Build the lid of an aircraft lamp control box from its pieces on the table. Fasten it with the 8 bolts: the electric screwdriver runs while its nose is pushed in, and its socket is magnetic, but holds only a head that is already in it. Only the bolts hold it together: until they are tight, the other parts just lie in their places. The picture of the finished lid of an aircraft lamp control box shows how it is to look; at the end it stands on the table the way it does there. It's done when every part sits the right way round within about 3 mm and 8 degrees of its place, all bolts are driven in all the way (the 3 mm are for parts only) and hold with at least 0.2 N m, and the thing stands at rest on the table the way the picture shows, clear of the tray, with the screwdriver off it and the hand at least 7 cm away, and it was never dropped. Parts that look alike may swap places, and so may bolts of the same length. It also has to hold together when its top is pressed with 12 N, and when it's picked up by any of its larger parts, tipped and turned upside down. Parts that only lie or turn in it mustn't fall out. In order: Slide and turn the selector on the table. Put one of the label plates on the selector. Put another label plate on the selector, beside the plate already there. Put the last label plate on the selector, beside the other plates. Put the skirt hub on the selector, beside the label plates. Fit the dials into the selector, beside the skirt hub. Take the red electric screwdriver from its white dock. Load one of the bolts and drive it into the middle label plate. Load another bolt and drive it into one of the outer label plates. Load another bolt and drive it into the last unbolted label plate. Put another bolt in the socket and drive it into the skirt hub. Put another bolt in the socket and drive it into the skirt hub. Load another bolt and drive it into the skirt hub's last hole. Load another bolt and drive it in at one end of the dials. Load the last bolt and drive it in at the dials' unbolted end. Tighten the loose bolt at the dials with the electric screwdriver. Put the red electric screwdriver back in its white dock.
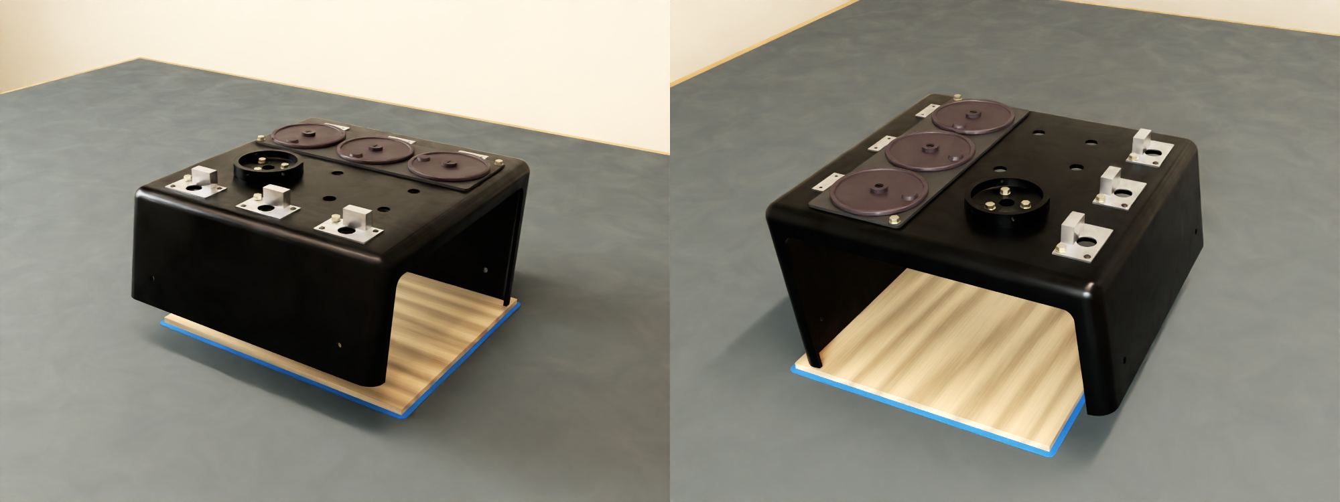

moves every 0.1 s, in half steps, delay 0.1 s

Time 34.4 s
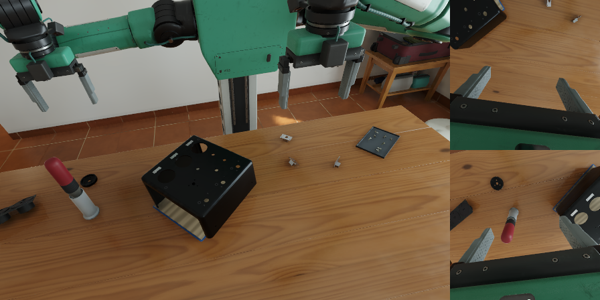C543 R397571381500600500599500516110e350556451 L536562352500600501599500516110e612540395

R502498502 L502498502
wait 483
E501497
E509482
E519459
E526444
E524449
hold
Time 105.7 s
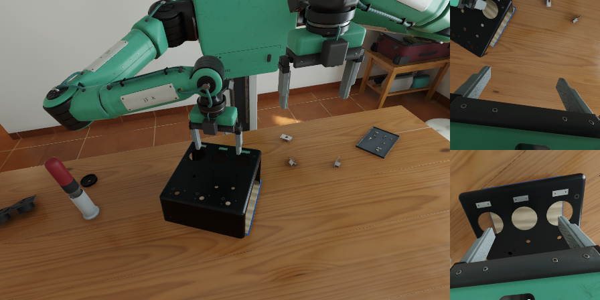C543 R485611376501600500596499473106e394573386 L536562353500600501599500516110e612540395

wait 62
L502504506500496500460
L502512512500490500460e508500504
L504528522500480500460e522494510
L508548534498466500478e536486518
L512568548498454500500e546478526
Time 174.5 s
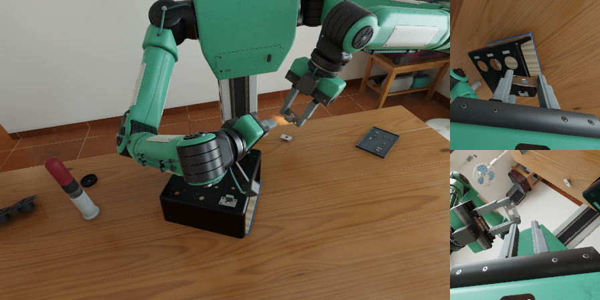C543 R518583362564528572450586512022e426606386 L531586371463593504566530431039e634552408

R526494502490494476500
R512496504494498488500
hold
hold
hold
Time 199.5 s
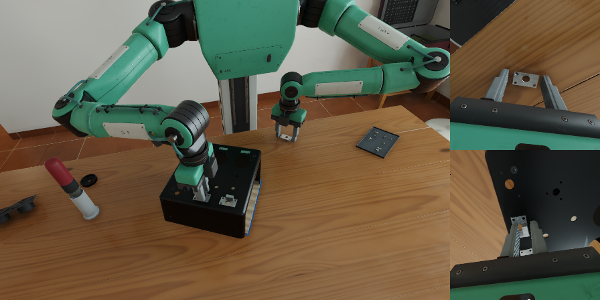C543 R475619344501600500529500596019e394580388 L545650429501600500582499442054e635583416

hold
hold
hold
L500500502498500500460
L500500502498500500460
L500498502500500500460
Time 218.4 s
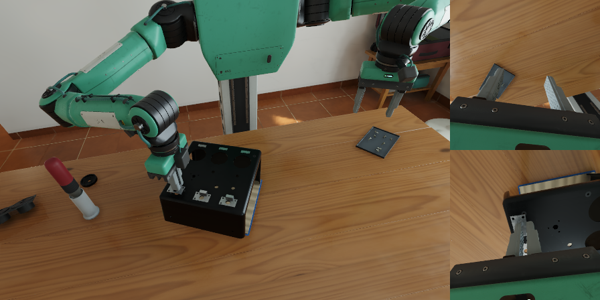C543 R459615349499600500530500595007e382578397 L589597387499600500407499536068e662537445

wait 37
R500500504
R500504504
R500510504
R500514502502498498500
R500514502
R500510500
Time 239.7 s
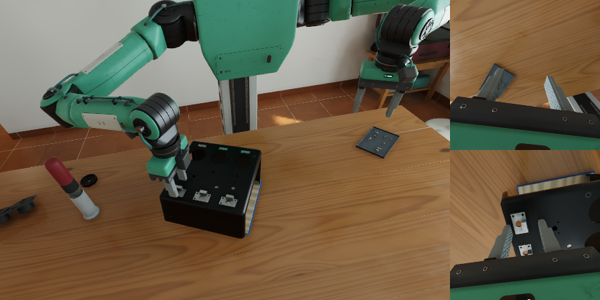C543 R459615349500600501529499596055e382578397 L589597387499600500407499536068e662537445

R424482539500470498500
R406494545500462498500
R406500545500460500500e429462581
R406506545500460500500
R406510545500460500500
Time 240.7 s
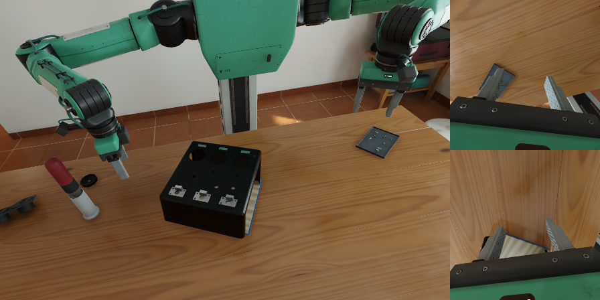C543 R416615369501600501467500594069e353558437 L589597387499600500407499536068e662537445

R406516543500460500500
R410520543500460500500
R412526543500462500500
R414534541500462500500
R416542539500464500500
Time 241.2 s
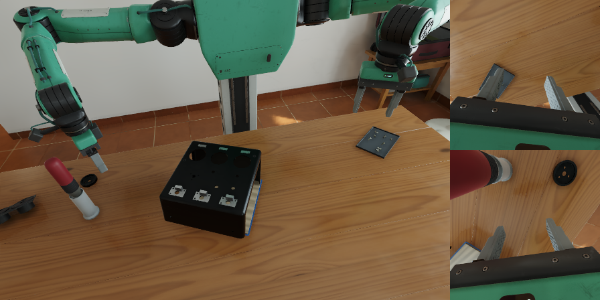C543 R392621380501600501436500576069e349541459 L589597387499600500407499536068e662537445

R422550541500466500500
R428556541500468500500e502482526
R434556537498470500500
R442548529498476500500
R460536522500484500500
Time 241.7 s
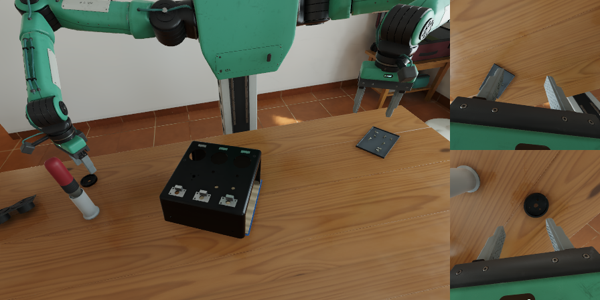C543 R372635390501600501416500554069e350534467 L589597387499600500407499536068e662536445

R476522514500490500500
R490508506500494502500
R498500504
hold
hold
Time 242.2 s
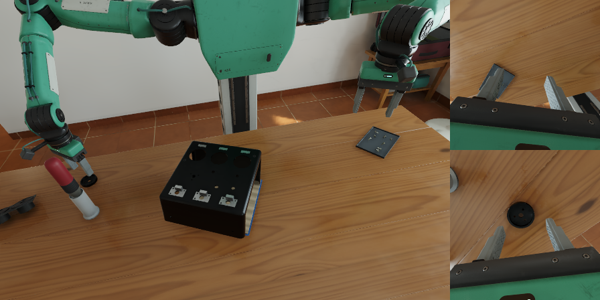C543 R365640393501600501411500546069e350533468 L589597387499600500407499536068e662537445

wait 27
R502500500
R502504500
R504512498498500500500
R506522494
R506530492496500500500
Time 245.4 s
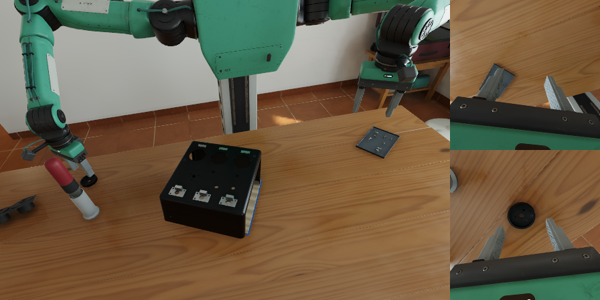C543 R366642392501600501411500546069e350534467 L589597387499600500407499536068e662537445

R502536494
R500536498
R502526500
R502514502
R502506502
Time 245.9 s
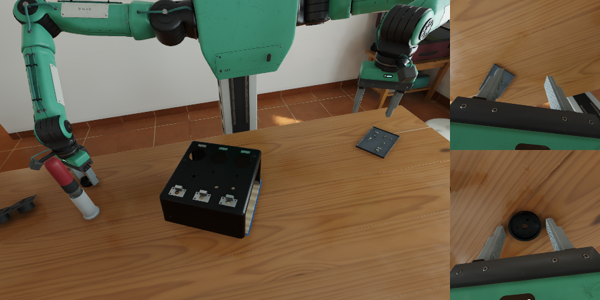C543 R366650391501600499411501546069e350538462 L589597387499600500407499536068e662537445

R502502502
hold
hold
hold
R502498502500500502460
R502498502500500502460
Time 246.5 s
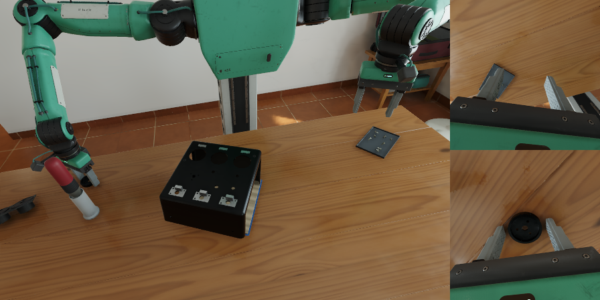C543 R366652391500600499411501546067e349538462 L589597387499600500407499536068e662537445

R502498502500500500460
R500498502500500500490
R500498502500500500490
R500498502500500500490
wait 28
R502496502
R502490502
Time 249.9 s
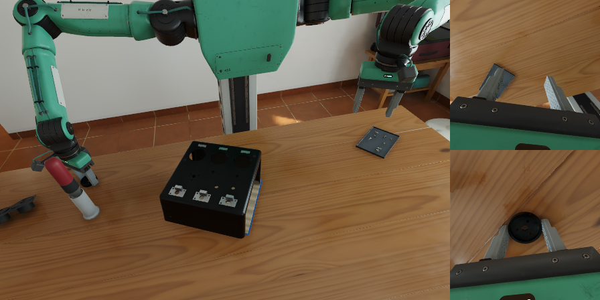C543 R366652391500600499411500546054e349538462 L589597387499600500407499536068e662537445

R502478502
R504460500
R512442498500498500500
R532424490500494500500
R552414484500490500500
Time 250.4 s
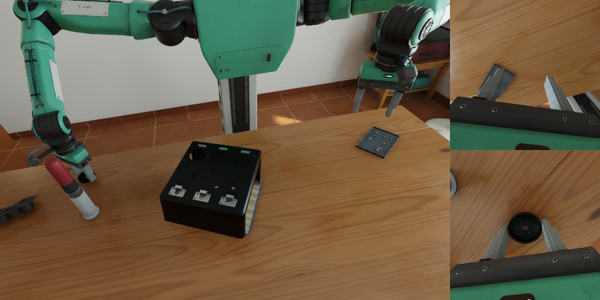C543 R367644391500600499411500545054e350535465 L589597387499600500407499536068e662537445

R566414483500488500500
R572418481500486500500
R578424479500484498500e496524486
R584434477502482498500
R592452473500482500500
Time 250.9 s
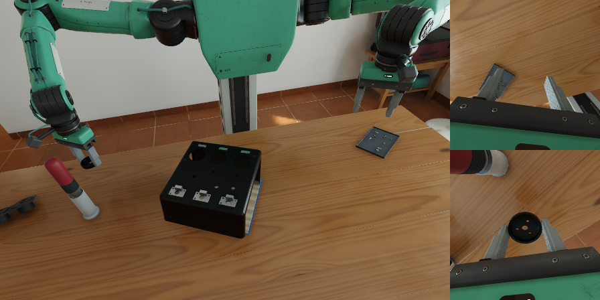C543 R384623386500600499406500535054e350535466 L589597387499600500407499536068e662536445

R600470471500480500500
R604484469500478500500
R604492471502478498500
R608496471500480498500
R606496471500480500500
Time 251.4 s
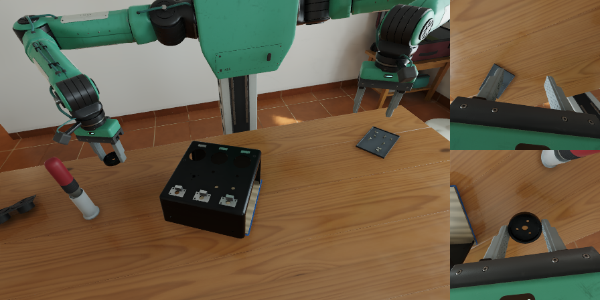C543 R409616378501600500401501517054e350549448 L589597387499600500407499536068e662536445

R606496469500478500500
R606496469500478498500
R606496467498480498500
R606498467500480500500
R608498469500478500500
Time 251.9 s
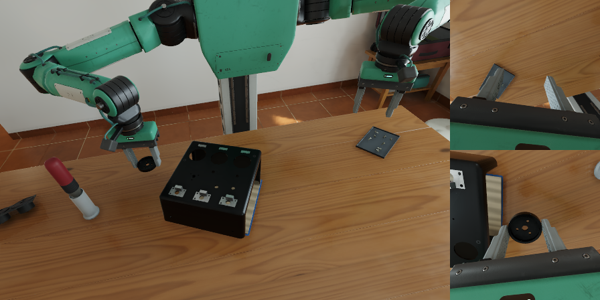C543 R437615369501600500400501499054e361568422 L589597387499600500407499536068e662536445

R606498471500478500500
R596498475498480498500
R582500479498484498500
R558500487498488498500
R534500492500494500500
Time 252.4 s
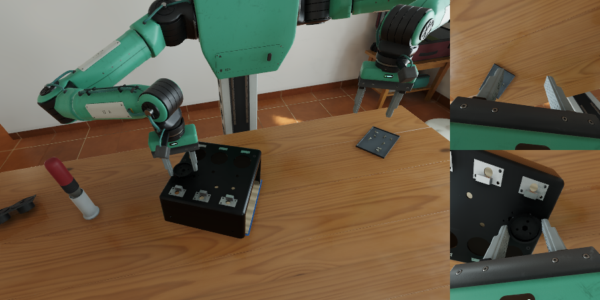C543 R463615361502600501402502481054e380579400 L589597387499600500407499536068e662536445

R514498498500498500500
R504498500
hold
hold
hold
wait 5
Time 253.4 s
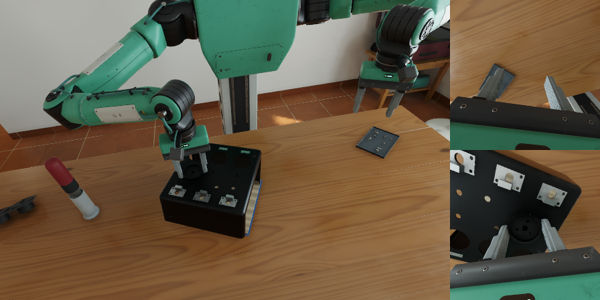C543 R467616360502600501402502478054e384580397 L589597387499600500407499536068e662536445

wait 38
R500500502
R500504504
R498510504
R498514504
R500512502
R500508502
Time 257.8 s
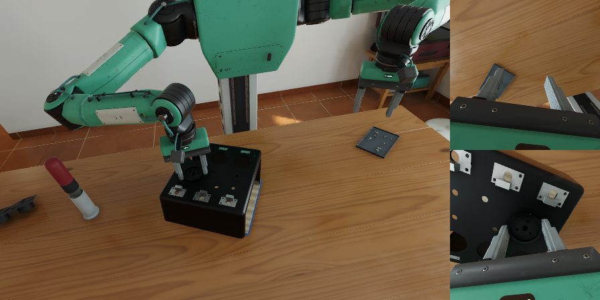C543 R467618360502600501402502478054e383581398 L589597387499600500407499536068e662536445

R500504502
R500502502
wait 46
R498500500
hold
hold
hold
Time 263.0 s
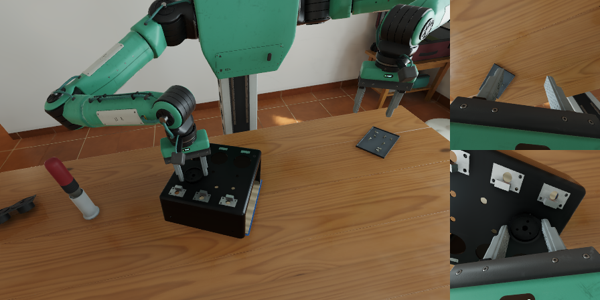C543 R467619360502600500402502478054e383581398 L589597387499600500407499536068e662536445

hold
hold
hold
hold
hold
hold
hold
R500498502500500500514
R500498502500500500512
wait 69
R500494500
R500486500500500500516
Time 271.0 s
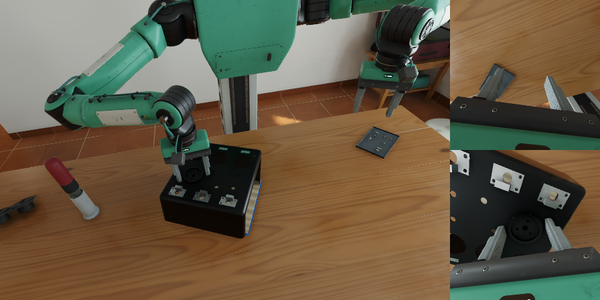C543 R467619360502600501402502478066e383581398 L589597387499600500407499536068e662536445

R496470502500502500500
R492452502500506500500
R470440502498522498500
R446436501496544498500
R426436503496558496500
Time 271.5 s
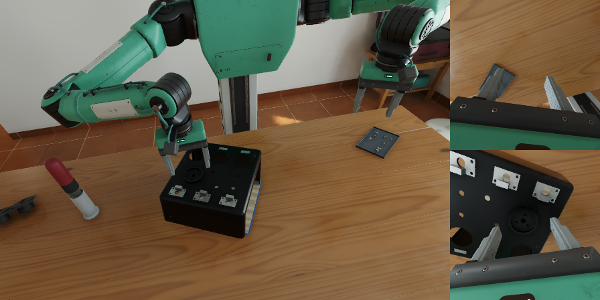C543 R465610360502600500401502484082e382578398 L589597387499600500407499536068e662536445

R420436505496564496500
R420442505498566494500
R420444503498566494500
R418450503498564494500
R414454503498564494500
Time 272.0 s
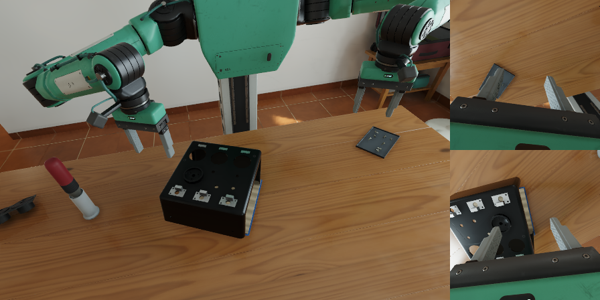C543 R445595360505600495409507540082e368568411 L589597387499600500407499536068e662536445

R414464505500566492500
R416472505500564490500
R418482503500564490500
R418488501500564492500
R418494499500564490500
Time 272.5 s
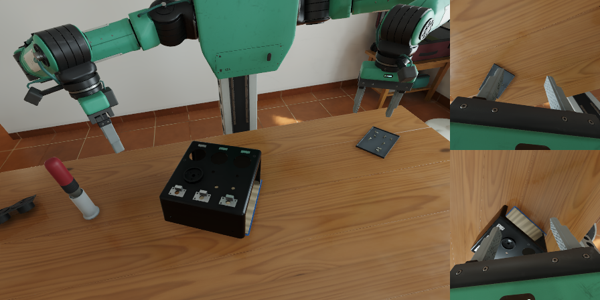C543 R423586361509599490447513584082e356558430 L589597387499600500407499536068e662536445

R418498499500564490500
R418500501500566488500
R420500501500564488500e487468562
R420500503502564488500
R418500503502564486500
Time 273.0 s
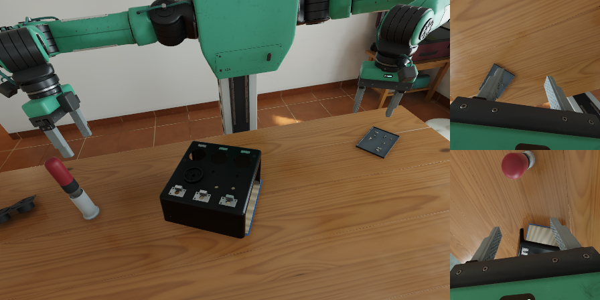C543 R402586360512598485504515599082e350548449 L589597387499600500407499536068e662536445

R418498503502564486500e496474548
R416498503502562486500
R418498503504562484500
R418498505504564484500
R418498503504564484500
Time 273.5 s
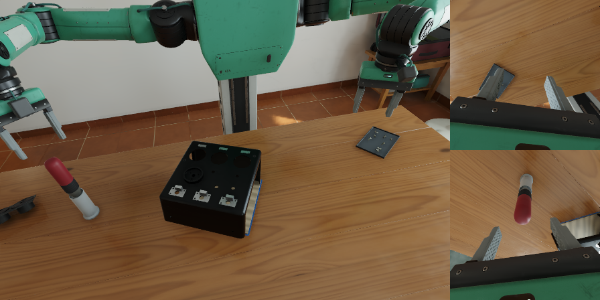C543 R380586361515597480559508581082e349541462 L589597387499600500407499536068e662537445

R416498503504562482500
R418498503504562482500
R420496503504562482500e500498512
R420502501506562482500
R420512501506562480500
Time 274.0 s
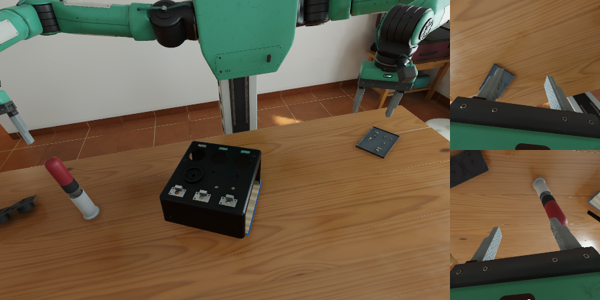C543 R358586361518595475593492536082e350537468 L589597387499600500407499536068e662537445

R418532505506562480500
R422550509506558480500
R428568509506556480500
R438580507506550482500
R442584503506548482500
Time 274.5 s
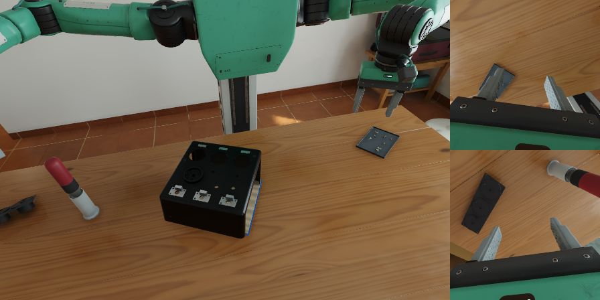C543 R337597361521593470595473482082e350537468 L589597387499600500407499536068e662537445

R442584501506546482500
R440584499506548482500
R438582499506548482500
R440578499506544484500
R446574501506540484500
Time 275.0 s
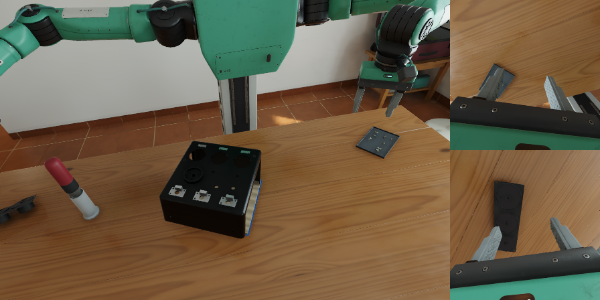C543 R321619361523591466572461443082e349543459 L589597387499600500407499536068e662537445

R458556502506532488500
R472536502504520492500
R486516502502510496500
R496504502500504500500
hold
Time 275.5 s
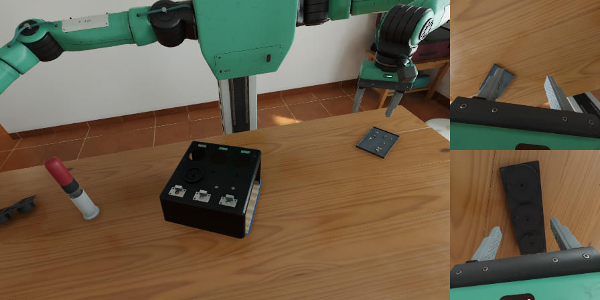C543 R311633361525590465552457426082e350550451 L589597387499600500407499536068e662537445

hold
hold
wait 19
R502500500
R504506496
R506516488500500498500
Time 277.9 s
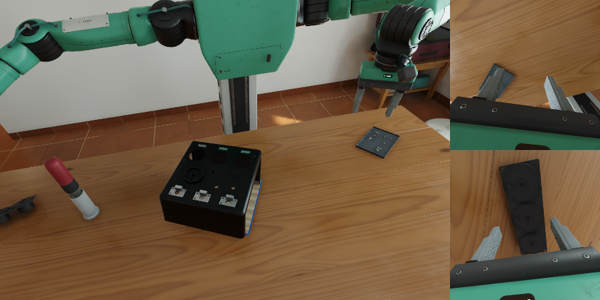C543 R311633361524590464552457426082e350550451 L589597387499600500407499536068e662537445

R508524482
R512534480
R512538484
R512532490
R506520494
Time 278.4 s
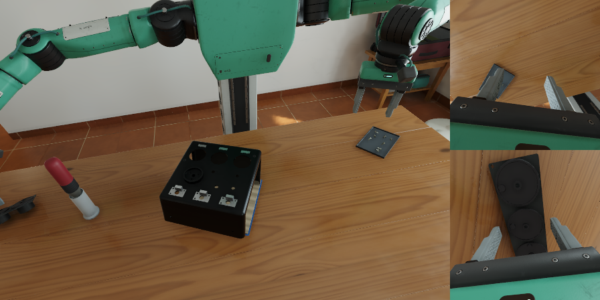C543 R313642356525590465552457426082e351555445 L589597387499600500407499536068e662537445

R504508496
R504504500
R502500502
R502498502
hold
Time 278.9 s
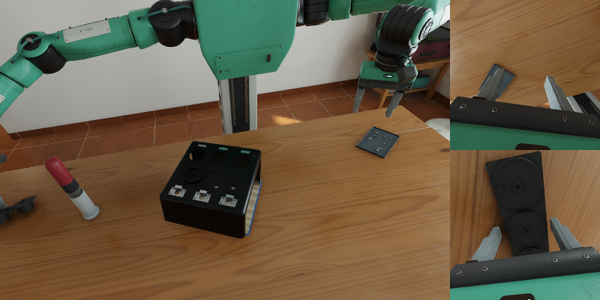C543 R314644355525590465552457426082e352557443 L589597387499600500407499536068e662537445

R502496502500500500460
R502496502500500500460
R502496502500500500460
R500498504500500500490
R500498502500500500490
R500498502500500500490
hold
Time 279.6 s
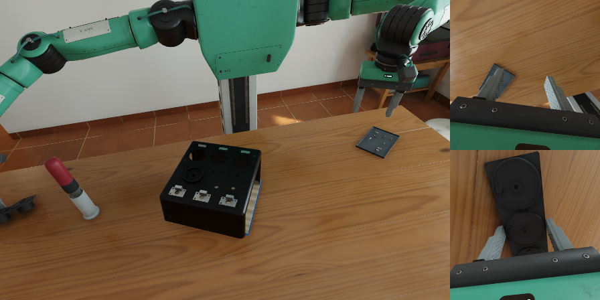C543 R314644355525590465552457426068e352557443 L589597387499600500407499536068e662537445

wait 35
R502498502
hold
hold
hold
hold
hold
hold
hold
hold
R502496502
R502490502
R502478502
R504454502
R510430504498498502500
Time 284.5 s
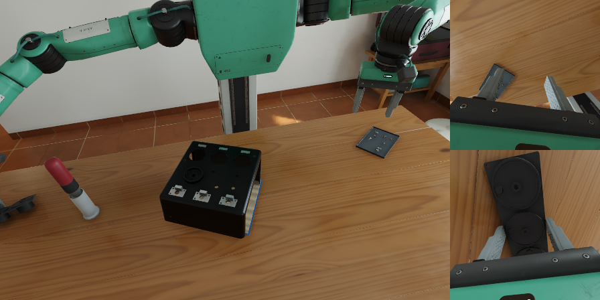C543 R314643355525590465552457426068e351557444 L589597387499600500407499536068e662537445

R526412506498492504500
R542404508498486506500
R554400509498482508500
R558400507498482510500
R560400507498480508500
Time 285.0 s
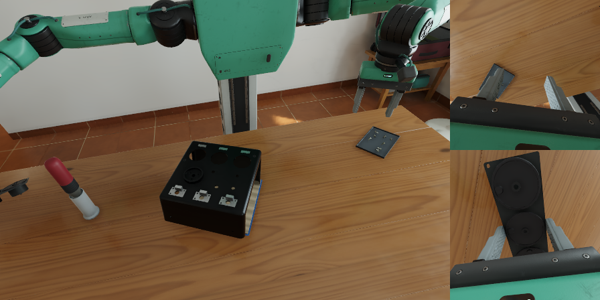C543 R321623356524591466560459431068e349546455 L589597387499600500407499536068e662537445

R560400509498480508500e498482536
R558402509498480508500
R558400507498480508500
R558400507498480508500
R564400507498478510500
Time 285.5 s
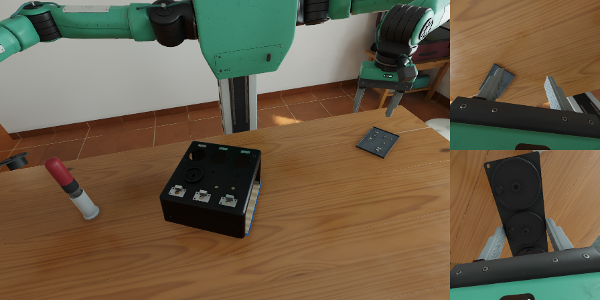C543 R336598358521593469574464443068e349540465 L589597387499600500407499536068e662536445

R574410511498474510500
R584420513498470510500
R594438513498468512500
R602460511500464514500
R608484513500460514500
